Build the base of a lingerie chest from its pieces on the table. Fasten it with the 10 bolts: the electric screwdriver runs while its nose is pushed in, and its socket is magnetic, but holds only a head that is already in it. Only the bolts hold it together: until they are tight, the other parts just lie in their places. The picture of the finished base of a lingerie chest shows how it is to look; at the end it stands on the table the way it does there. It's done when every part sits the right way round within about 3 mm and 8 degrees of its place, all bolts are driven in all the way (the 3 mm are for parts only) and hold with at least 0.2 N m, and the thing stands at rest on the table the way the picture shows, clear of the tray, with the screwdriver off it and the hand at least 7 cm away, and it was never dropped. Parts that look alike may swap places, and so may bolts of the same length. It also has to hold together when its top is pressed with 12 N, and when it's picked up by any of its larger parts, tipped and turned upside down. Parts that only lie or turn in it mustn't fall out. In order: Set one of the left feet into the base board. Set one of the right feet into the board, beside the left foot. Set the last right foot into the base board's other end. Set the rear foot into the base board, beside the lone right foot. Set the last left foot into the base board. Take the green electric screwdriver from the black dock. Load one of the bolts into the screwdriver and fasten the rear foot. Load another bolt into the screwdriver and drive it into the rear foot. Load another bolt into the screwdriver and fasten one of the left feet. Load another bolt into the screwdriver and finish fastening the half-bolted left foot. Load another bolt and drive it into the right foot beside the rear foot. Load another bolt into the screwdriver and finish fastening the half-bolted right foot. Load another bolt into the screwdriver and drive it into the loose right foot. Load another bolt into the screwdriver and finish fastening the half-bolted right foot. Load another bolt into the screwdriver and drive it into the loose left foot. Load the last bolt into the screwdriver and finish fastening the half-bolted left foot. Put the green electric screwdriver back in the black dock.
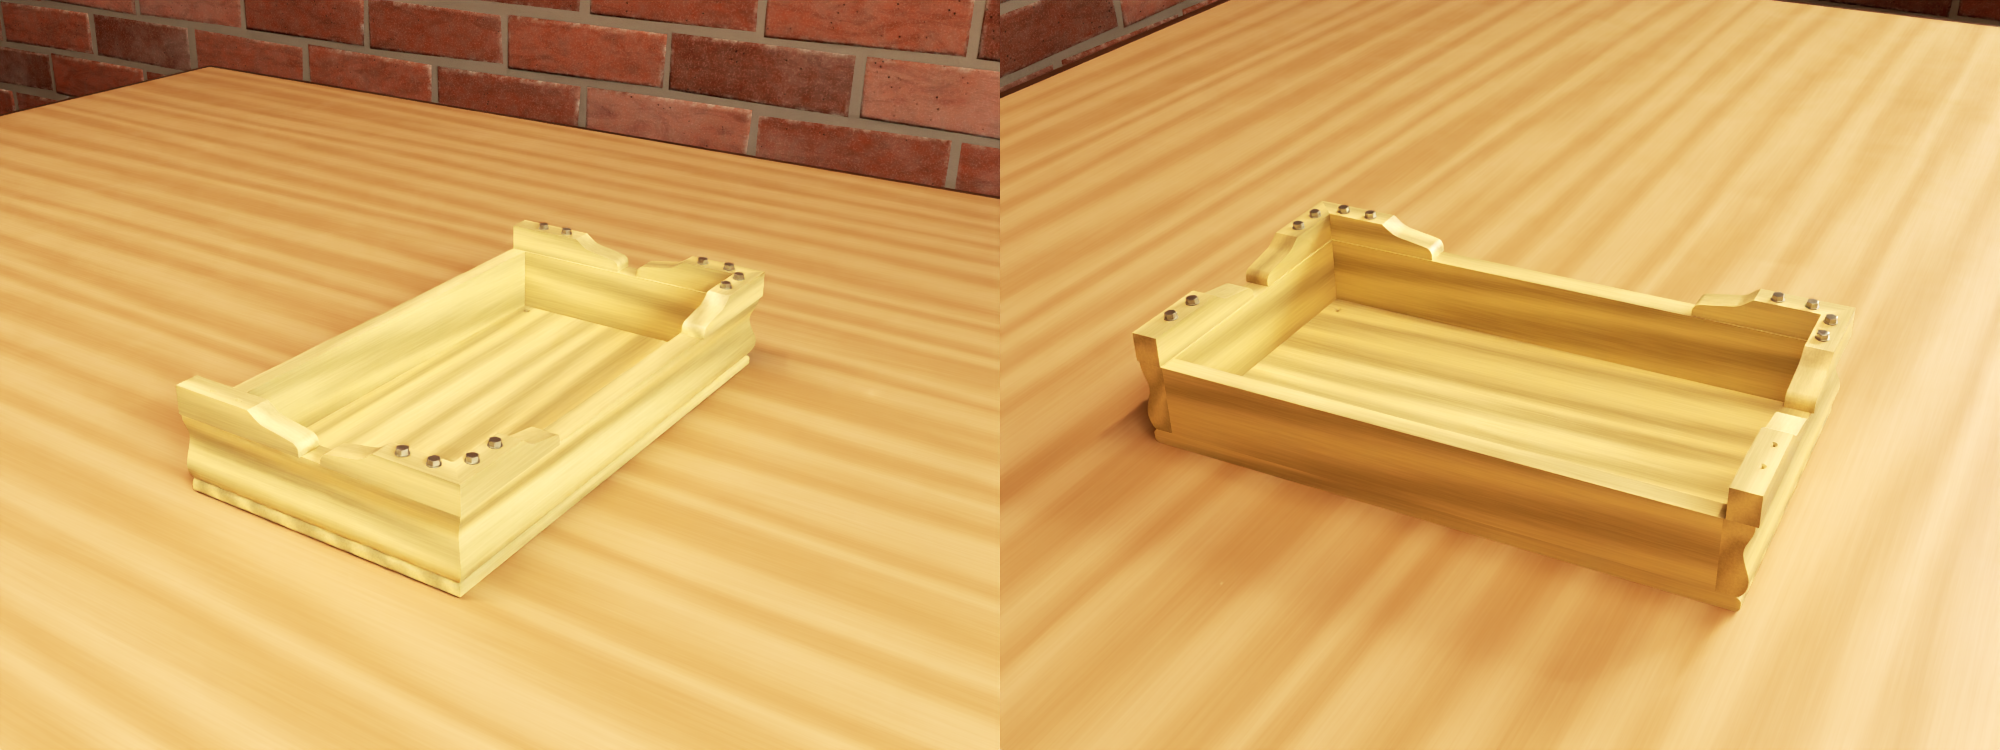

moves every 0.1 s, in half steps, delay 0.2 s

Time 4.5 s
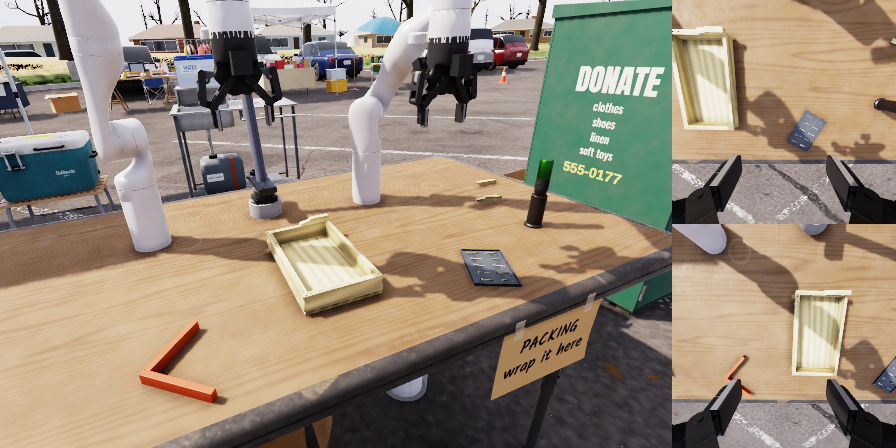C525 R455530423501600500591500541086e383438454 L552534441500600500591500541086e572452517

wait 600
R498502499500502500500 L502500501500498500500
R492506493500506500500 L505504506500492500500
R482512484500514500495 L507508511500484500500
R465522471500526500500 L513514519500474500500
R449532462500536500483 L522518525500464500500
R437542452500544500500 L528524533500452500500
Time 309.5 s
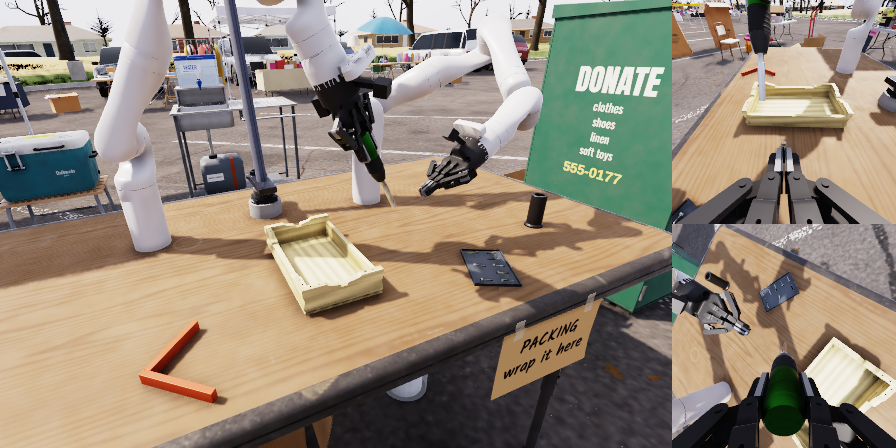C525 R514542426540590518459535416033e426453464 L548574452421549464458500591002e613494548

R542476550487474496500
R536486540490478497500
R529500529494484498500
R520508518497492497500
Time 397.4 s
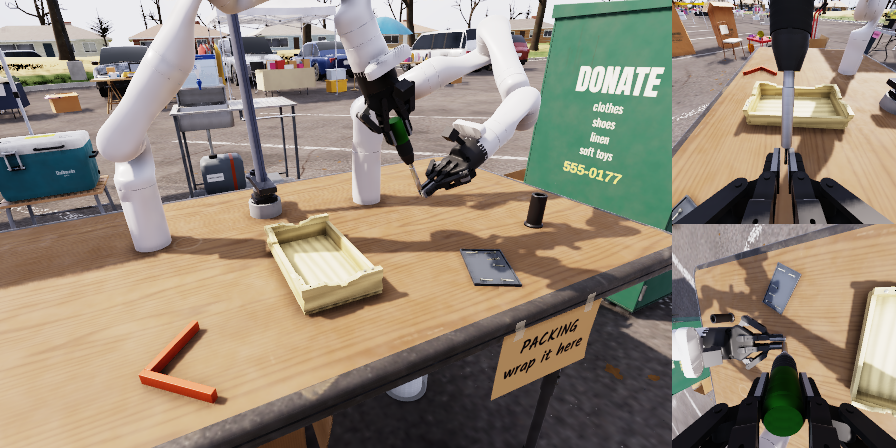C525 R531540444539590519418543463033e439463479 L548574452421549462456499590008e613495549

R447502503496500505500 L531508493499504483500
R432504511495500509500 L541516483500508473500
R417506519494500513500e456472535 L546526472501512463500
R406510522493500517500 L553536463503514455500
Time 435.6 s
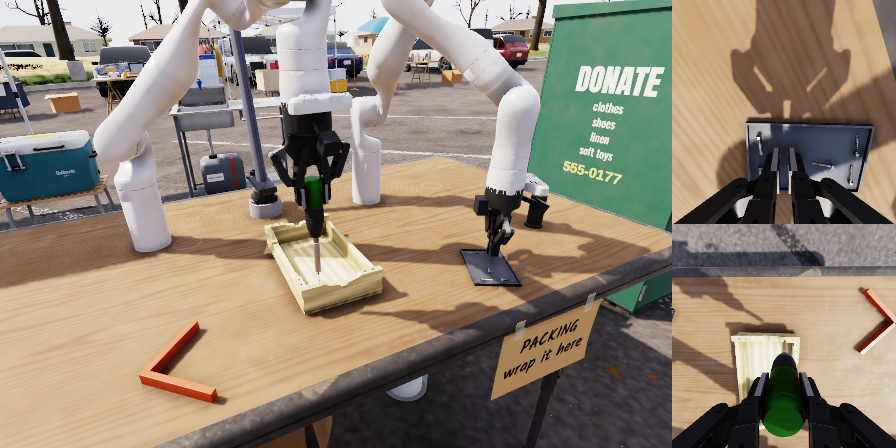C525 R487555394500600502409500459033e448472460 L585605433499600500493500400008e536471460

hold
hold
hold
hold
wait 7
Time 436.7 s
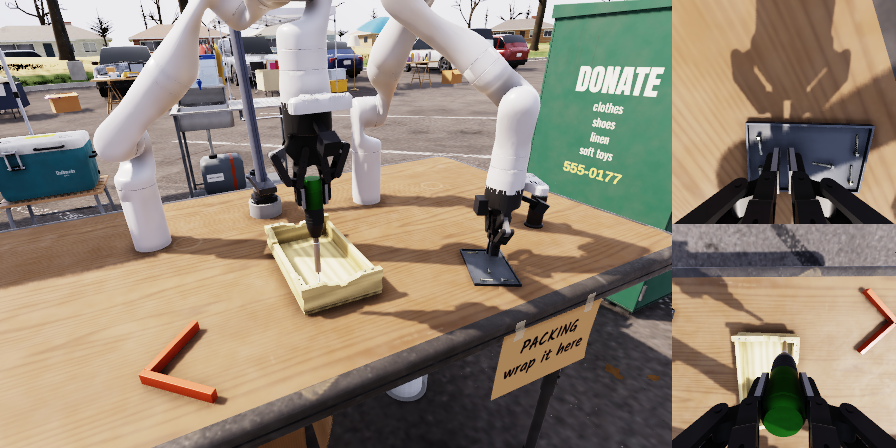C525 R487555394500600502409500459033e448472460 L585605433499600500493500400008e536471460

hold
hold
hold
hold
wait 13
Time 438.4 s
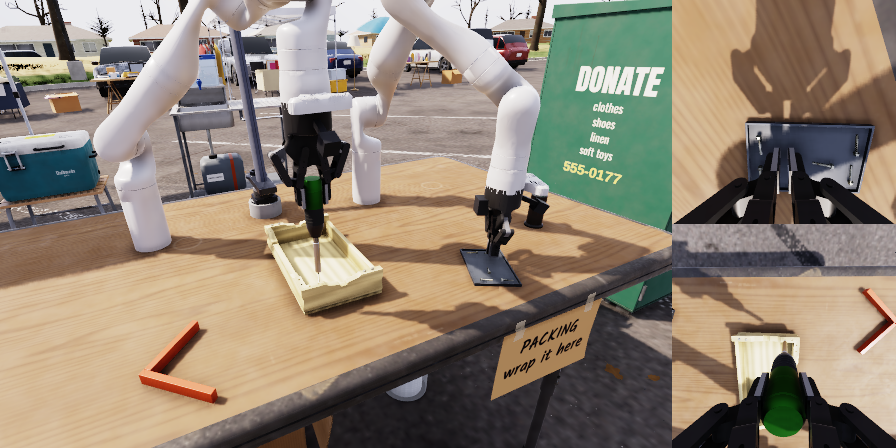C525 R487555394500600502409500459033e448472460 L585605433499600500493500400008e536471460

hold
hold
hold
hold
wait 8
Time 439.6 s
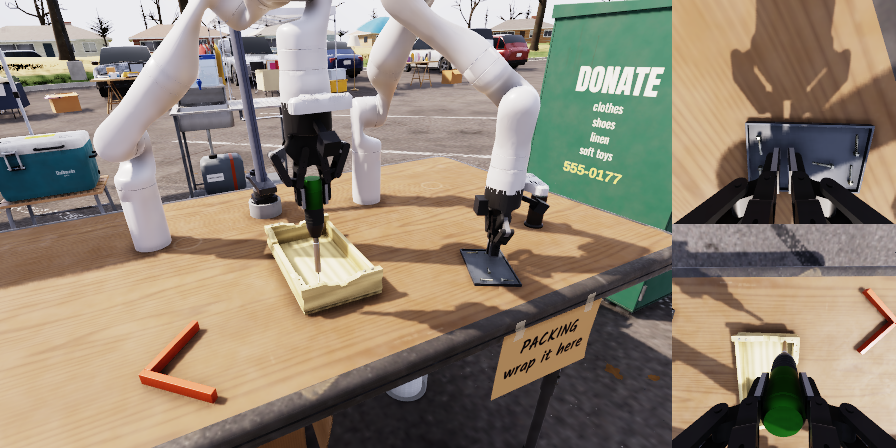C525 R487555394500600502409500459033e448472460 L585605433499600500493500400008e536471460

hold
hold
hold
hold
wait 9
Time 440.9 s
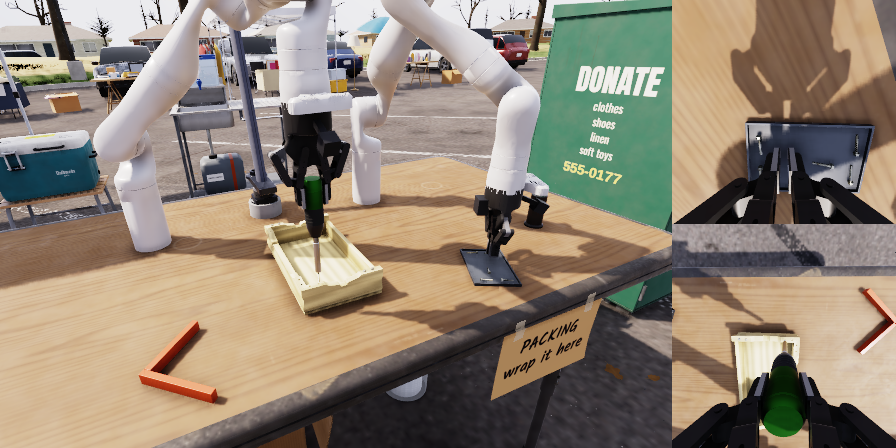C525 R487555394500600502409500459033e448472460 L585605433499600500493500400008e536471460

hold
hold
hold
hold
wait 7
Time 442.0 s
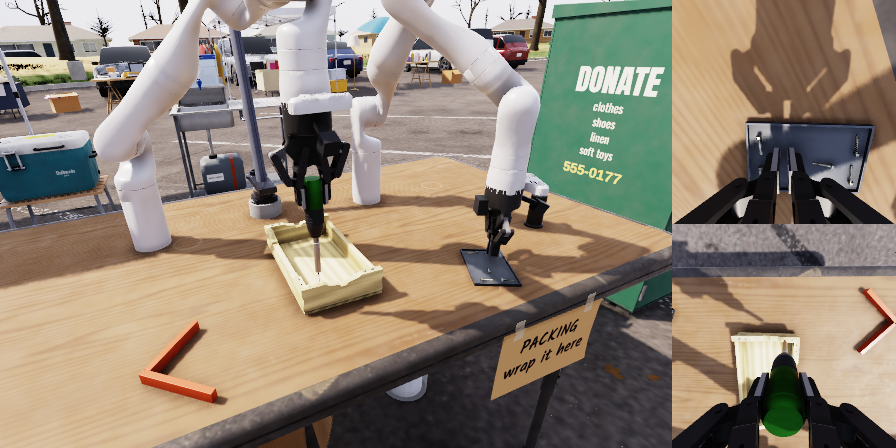C525 R487555394500600502409500459033e448472460 L585605433499600500493500400008e536471460

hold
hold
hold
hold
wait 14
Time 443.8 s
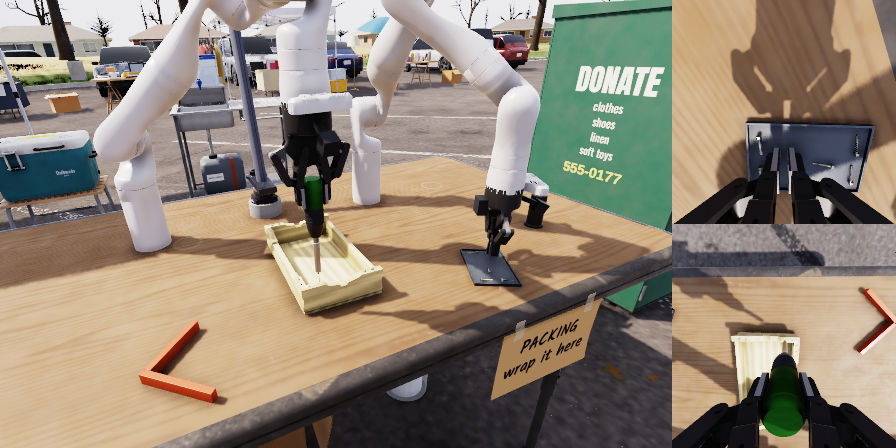C525 R487555394500600502409500459033e448472460 L585605433499600500493500400008e536471460

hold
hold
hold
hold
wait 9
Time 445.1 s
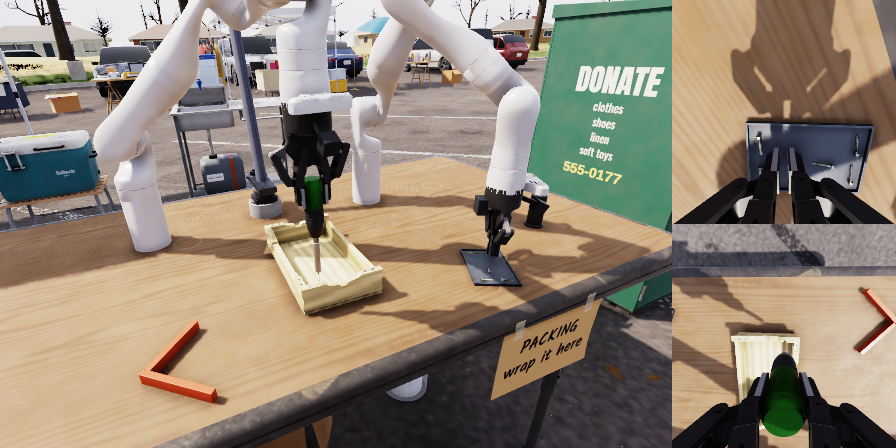C525 R487555394500600502409500459033e448472460 L585605433499600500493500400008e536471460

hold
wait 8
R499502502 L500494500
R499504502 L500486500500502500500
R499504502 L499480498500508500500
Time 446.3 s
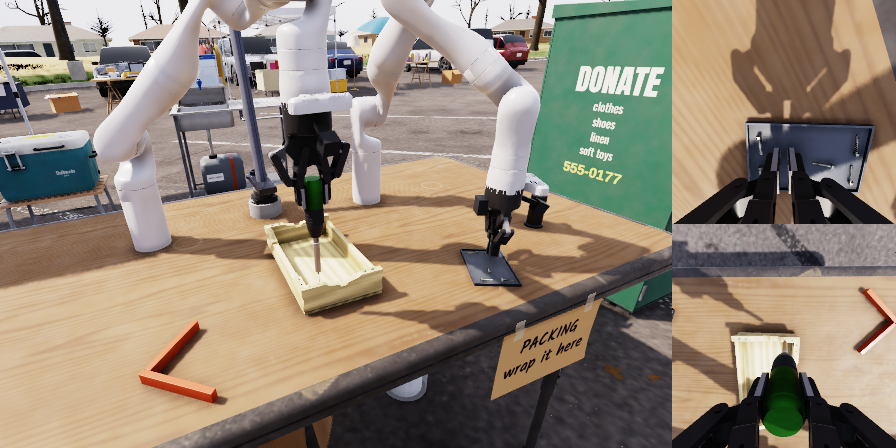C525 R487555394500600502409500459033e448472460 L585605433499600501493500400008e536471460

L499480496500514500500
R498500499 L497486495500518500500
L497492495500520500500
R500500500 L497494495500522500500
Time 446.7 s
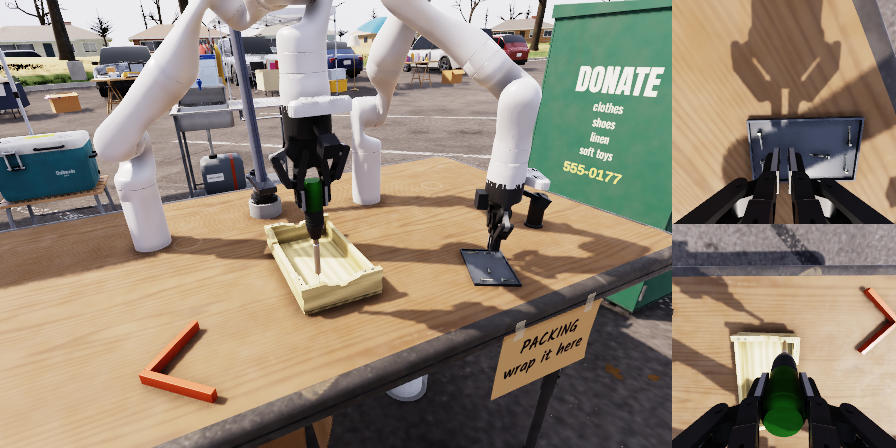C525 R487556394500600502409500459033e448472461 L585602433499600500486500401008e535469462

R500500500 L500492494500522500500
L498494493500524500500
R500500500 L495498494500526500500
L495500494498526499500
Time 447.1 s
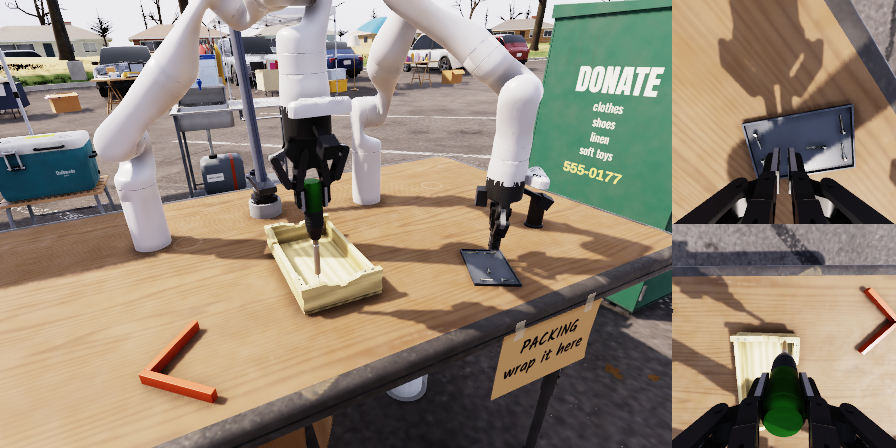C525 R487556394500600502409500459033e448472461 L584600432499600501470500404008e536468463

R500500500 L497500495498526499500
L497500495500526500500e502500501
L495500494500528500500
R500500500 L495500494500528500500
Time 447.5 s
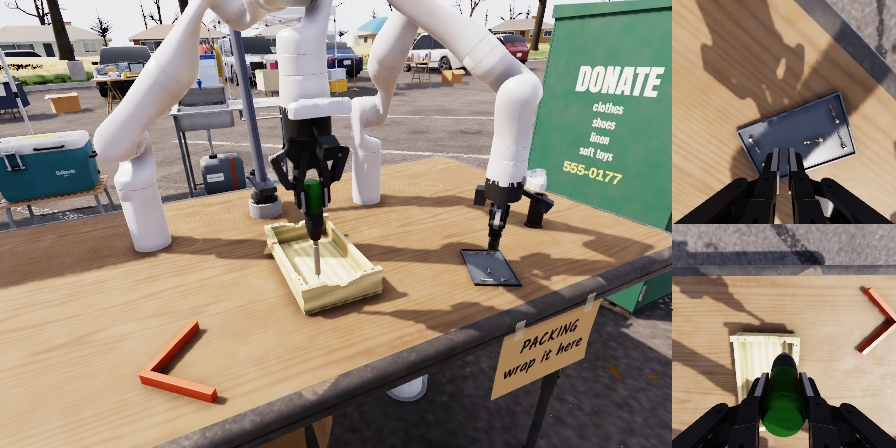C525 R487556394500600502409500459033e448472461 L583600431500600500452500412008e537467465

L495498494500526500500
L496498493500526500500
L498500493500528500500
L498500493500528500500
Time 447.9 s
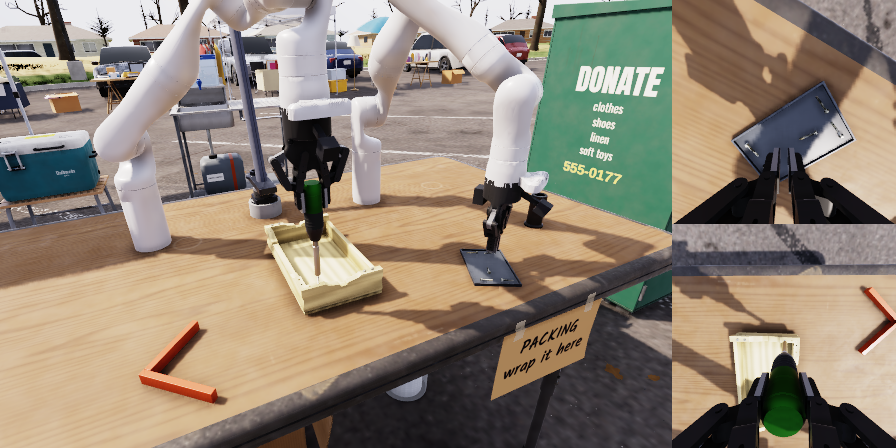C525 R487557394500600502409500459033e448472461 L583600429500600500438500422008e538467465

L498498493498526499500
L495498494498526499500
L495498494500526500500
L495498494500528500500
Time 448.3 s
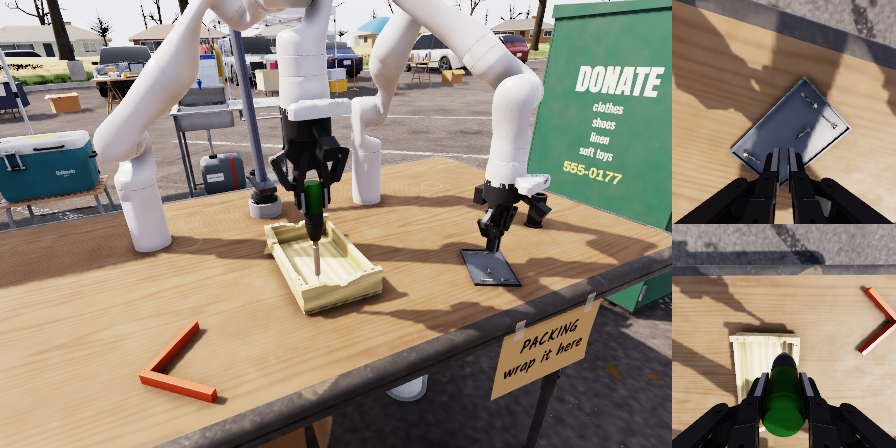C525 R487557394500600502409500459033e448472461 L582600428500600500422500438008e539466466

L496498493500528500500
L497500495500526500500
L495500494500526500500
L497500495500526500500
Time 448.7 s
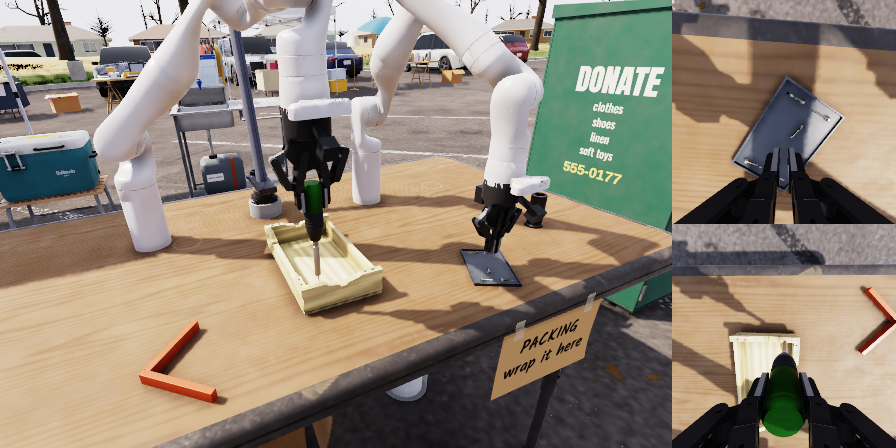C525 R487557394500600502409500459033e448472461 L581599427500600500411500455008e541465467

L496498493500528500500
L498498493500528500500
L498498493499526502500
L497498495500526500500
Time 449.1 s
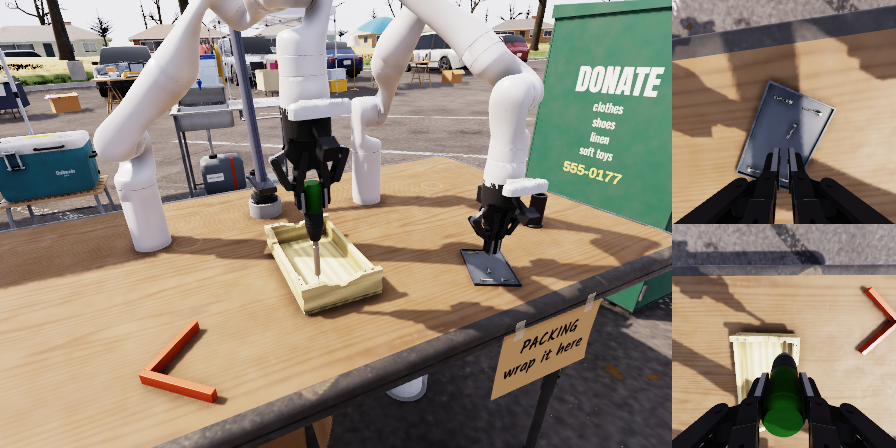C525 R487557394500600502409500459033e448472461 L580599426500600500403500474008e542465468

L495500494500526500500
L493502494498526499500
L499502496498522499500
L497502497500522500500e501502498
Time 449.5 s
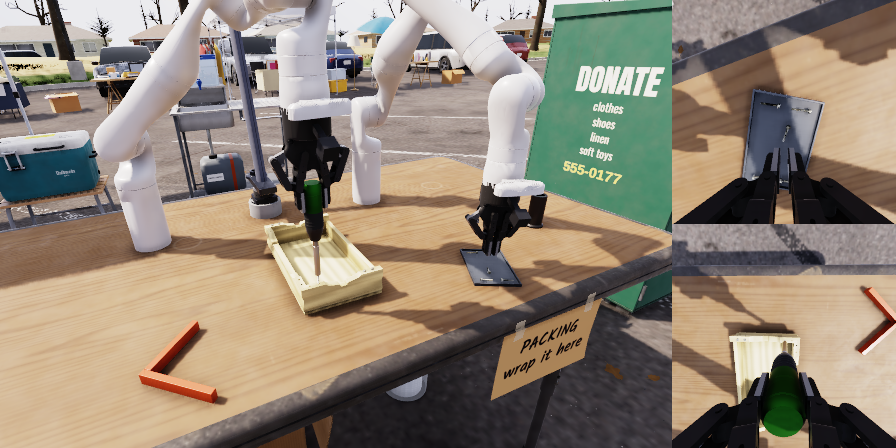C525 R487557394500600502409500459033e448472461 L579599425500600500400500491008e544465469

L497504495500522500500
L495512494500522500500
L497520495500518500500
L499522498500512500500
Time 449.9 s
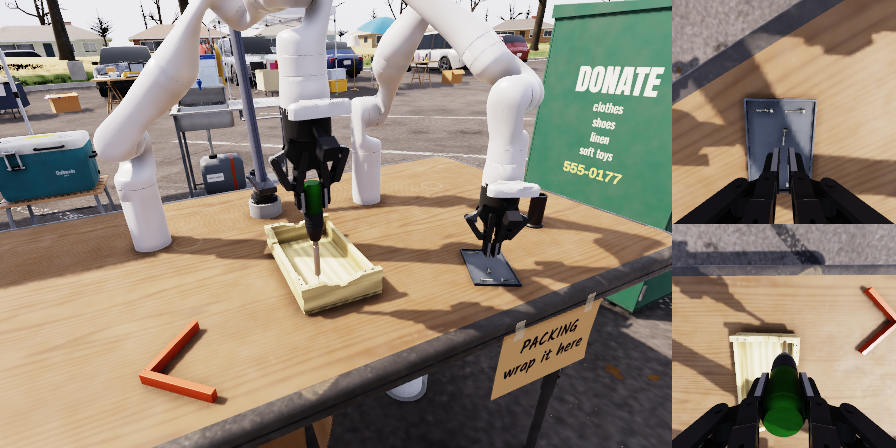C525 R487557394500600502409500459033e448472461 L579600424500600499400500510008e544465469

L500522500
L499518502
L500512500
hold
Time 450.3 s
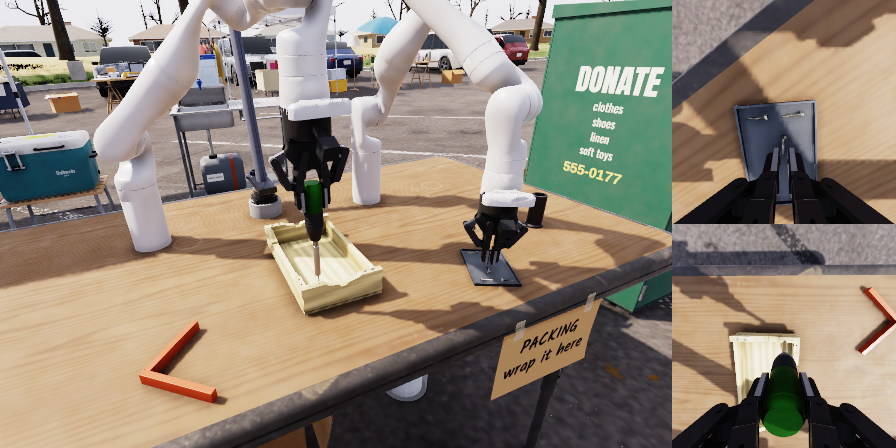C525 R487557394500600502409500459033e448472461 L578604423500600499401500517008e546467467

hold
hold
hold
hold
hold
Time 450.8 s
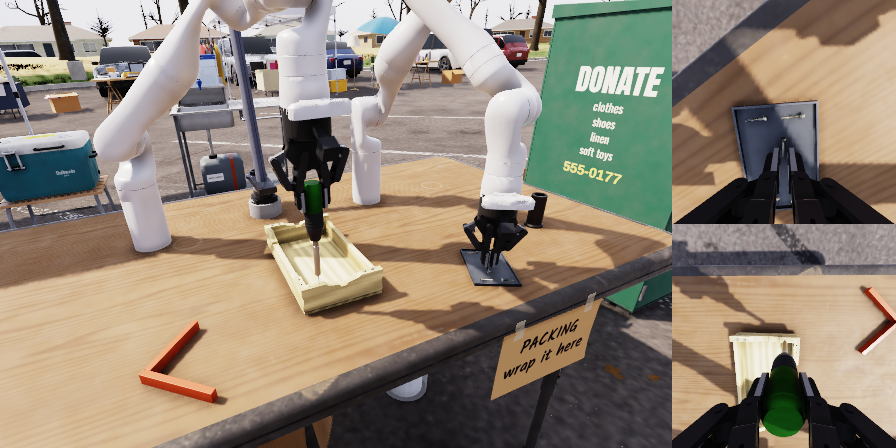C525 R487557394500600502409500459033e448472461 L578605423500600499401500517008e547468467

hold
hold
hold
hold
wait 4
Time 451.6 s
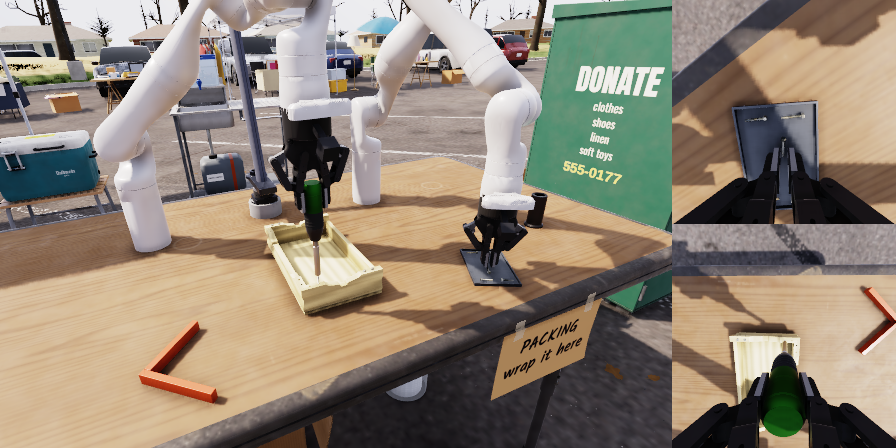C525 R487557394500600502409500459033e448472461 L578605423500600499401500517008e547468467

hold
hold
hold
hold
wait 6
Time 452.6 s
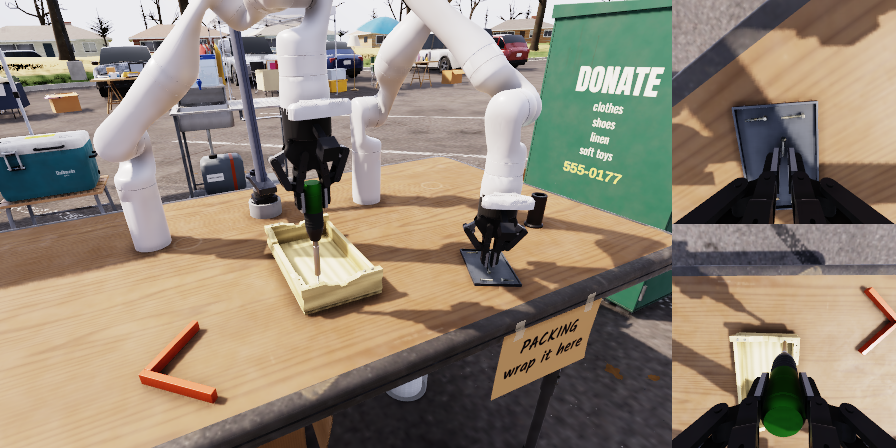C525 R487557394500600502409500459033e448472461 L578605423500600499401500517008e547468467

hold
hold
hold
hold
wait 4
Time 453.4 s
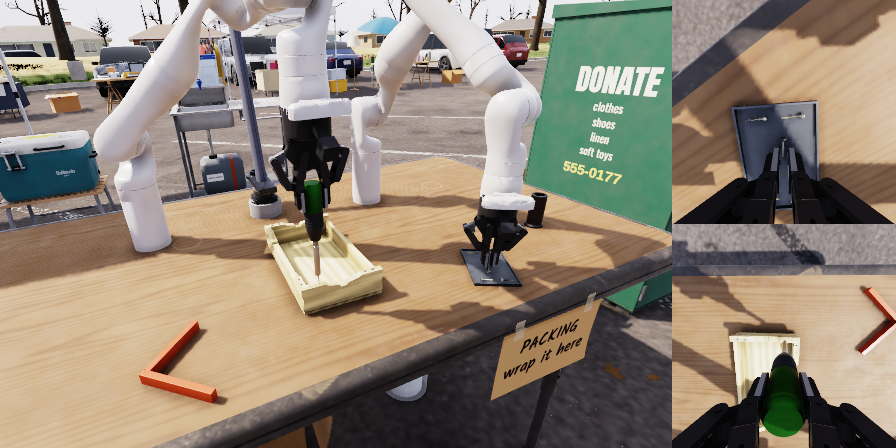C525 R487557394500600502409500459033e448472461 L578605423500600499401500517008e547468467

hold
hold
hold
hold
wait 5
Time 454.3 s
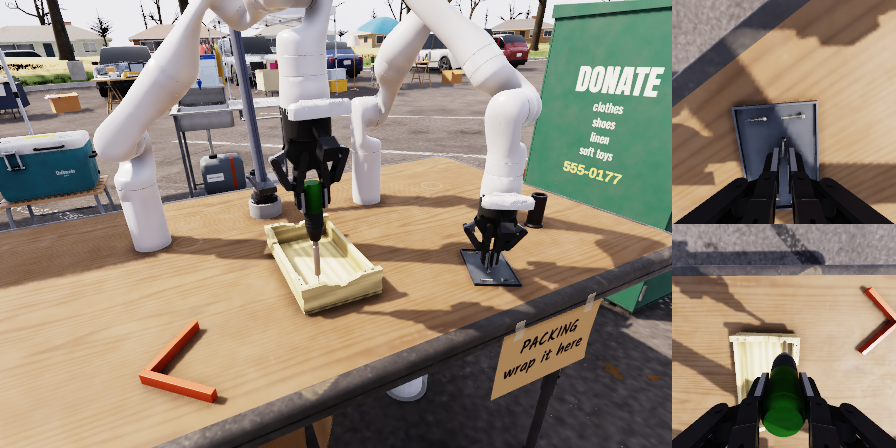C525 R487557394500600502409500459033e448472461 L578605423500600499401500517008e547468467

hold
hold
hold
hold
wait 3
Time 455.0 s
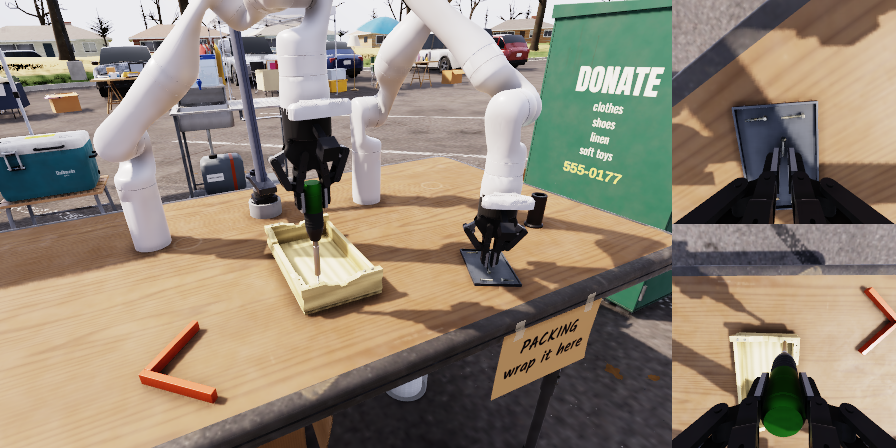C525 R487557394500600502409500459033e448472461 L578605423500600499401500517008e547468467

hold
hold
hold
hold
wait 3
